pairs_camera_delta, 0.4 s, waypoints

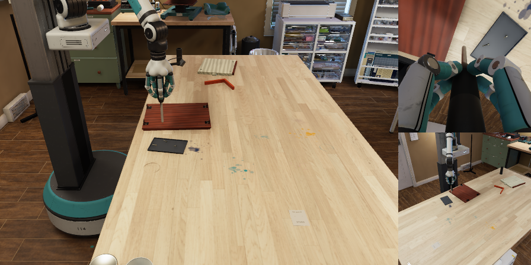R -156 -158 1336, 1 86 50, -50 44 -75, 26, tips 0 -19 146, 18 -6 145, 12 17 146, -13 19 146, -20 -6 146. Base. Camera 1505, 0 -86 -52

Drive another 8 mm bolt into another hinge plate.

position x=-64 y=-32 z=+54 rotation rx=+0.0 ry=+0.4 rz=+0.2 grip=-15 thumb thumb_x=-2 thumb_y=+24 thumb_z=-15 index index_x=-31 index_y=+12 index_z=-24 middle middle_x=-26 middle_y=-31 middle_z=-32 ring ring_x=+25 ring_y=-30 ring_z=-29 little little_x=+35 little_y=+12 little_z=-26 | base forward=+0 left=+0 turn_left=+0.0
